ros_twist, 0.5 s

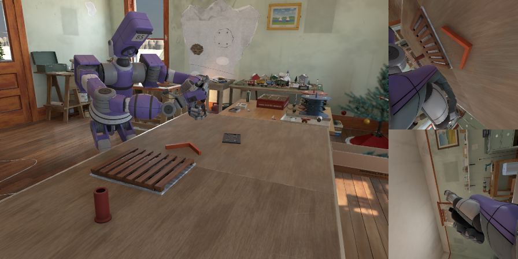R 611 200 1101, -25 70 67, 93 37 -4, 0, tips 69 94 79, 21 35 77, 5 31 66, -11 31 66. L 592 230 913, 88 37 -29, -22 87 44, 0, tips 18 -41 106, 19 -52 108, 6 -45 63, -10 -43 55. Base. Camera 1610 -568 1237, -78 56 -29, 57 82 2

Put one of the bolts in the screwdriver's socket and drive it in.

right_twist: {linear: {x: 0.000, y: 0.000, z: 0.000}, angular: {x: 0.00, y: 0.00, z: 0.00}}
right_gripper: {position: 0.000}
right_thumb: {thumb_x: 0.000, thumb_y: 0.000, thumb_z: 0.000}
right_index: {index_x: 0.000, index_y: 0.000, index_z: 0.000}
right_middle: {middle_x: 0.000, middle_y: 0.000, middle_z: 0.000}
right_ring: {ring_x: 0.000, ring_y: 0.000, ring_z: 0.000}
left_twist: {linear: {x: 0.002, y: 0.001, z: 0.000}, angular: {x: 0.00, y: 0.00, z: -0.02}}
left_gripper: {position: 0.000}
left_thumb: {thumb_x: -0.002, thumb_y: 0.000, thumb_z: 0.000}
left_index: {index_x: 0.000, index_y: 0.000, index_z: 0.000}
left_middle: {middle_x: 0.000, middle_y: 0.000, middle_z: 0.000}
left_ring: {ring_x: 0.000, ring_y: 0.000, ring_z: 0.000}
cmd_vel: {linear: {x: 0.000, y: 0.000}, angular: {z: 0.000}}
